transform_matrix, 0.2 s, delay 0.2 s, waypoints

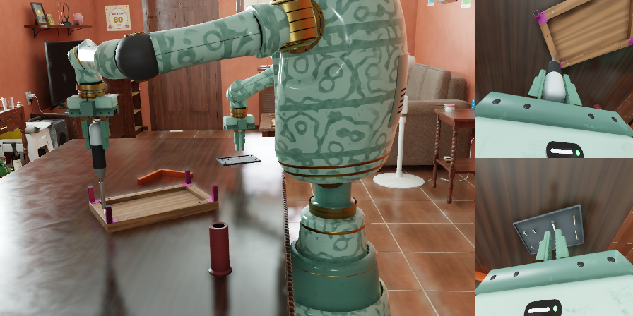R 435 -421 49, 0 1 -100, -80 -60 0, 9. L 541 277 216, 1 -2 -100, -95 -30 0, 32. Base. Camera -227 1250 483, 36 -90 -26, -93 -37 -3
right matrix: 0.602 -0.798 -0.004 0.435 -0.798 -0.602 0.008 -0.421 -0.009 -0.002 -1.000 0.049; gripper: 0.009
left matrix: 0.301 -0.954 0.007 0.541 -0.953 -0.301 -0.022 0.277 0.023 0.000 -1.000 0.216; gripper: 0.032
base: 0.000 0.000 0.000

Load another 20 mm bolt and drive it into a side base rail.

right matrix: 0.609 -0.793 0.001 0.434 -0.793 -0.609 0.005 -0.421 -0.004 -0.004 -1.000 0.049; gripper: 0.010
left matrix: 0.308 -0.951 0.003 0.540 -0.951 -0.308 -0.027 0.276 0.026 0.005 -1.000 0.217; gripper: 0.022
